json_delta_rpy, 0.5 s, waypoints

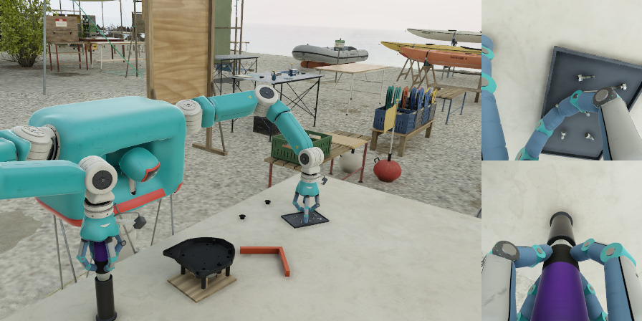R 327 -269 146, 0 0 -100, -11 -99 0, 28, tips 0 -22 120, 21 0 119, 0 20 119, -21 0 119. L 405 541 15, 0 -1 -100, 86 51 0, 0, tips 0 5 111, 85 0 117, 0 -6 111, -90 0 114. Base. Camera 1049 -732 675, -57 76 -32, 79 61 5

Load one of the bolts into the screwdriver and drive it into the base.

{"right": {"position": {"x": 0.0, "y": 0.2, "z": -0.7}, "rotation": {"roll": 0.0, "pitch": 0.1, "yaw": 0.0}, "grip": 0.11, "thumb": {"thumb_x": 0.0, "thumb_y": 21.1, "thumb_z": -11.2}, "index": {"index_x": -34.0, "index_y": 6.0, "index_z": -26.0}, "middle": {"middle_x": -1.0, "middle_y": -36.0, "middle_z": -29.0}, "ring": {"ring_x": 35.0, "ring_y": 6.0, "ring_z": -27.0}}, "left": {"position": {"x": 0.5, "y": 0.1, "z": 9.3}, "rotation": {"roll": 0.0, "pitch": 0.0, "yaw": -0.1}, "thumb": {"thumb_x": 0.0, "thumb_y": -2.5, "thumb_z": -1.5}, "index": {"index_x": -3.4, "index_y": 0.0, "index_z": 2.1}, "middle": {"middle_x": 0.0, "middle_y": 4.8, "middle_z": -3.1}, "ring": {"ring_x": 8.3, "ring_y": 0.0, "ring_z": 4.9}}}
